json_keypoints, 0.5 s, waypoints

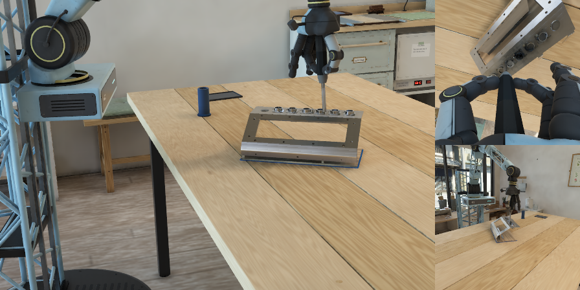R 757 41 222, 3 -7 -100, -43 90 -8, 21, tips 0 -26 157, 30 95 177, 0 19 160, -30 95 176. Camera 409 -1680 579, 3 95 -31, 100 -4 -3
{"arm": {"points": [752.8, 49.6, 341.7, 765.9, 22.6, 223.7, 748.2, 59.7, 220.4], "thumb": [0.0, -25.9, 157.4], "index": [30.3, 94.9, 176.5], "middle": [0.0, 18.7, 159.7], "ring": [-30.3, 94.6, 176.3]}}

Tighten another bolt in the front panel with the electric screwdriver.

{"arm": {"points": [737.1, 18.8, 341.5, 755.5, 14.8, 222.2, 743.9, 38.7, 222.6], "thumb": [0.0, -13.7, 151.9], "index": [30.3, 95.2, 176.4], "middle": [0.0, -1.5, 149.0], "ring": [-30.3, 94.6, 175.9]}}
